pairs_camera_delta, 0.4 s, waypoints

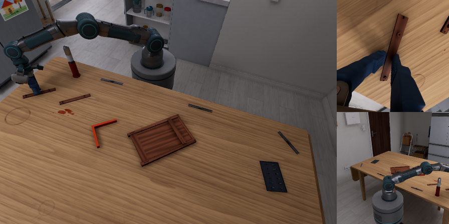R -765 -117 1108, 4 79 61, 46 53 -71, 18. Base. Camera 887, 9 -61 -79

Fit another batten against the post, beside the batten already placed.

position x=+2 y=+7 z=+0 rotation rx=+0.5 ry=-0.1 rz=+0.2 grip=-1
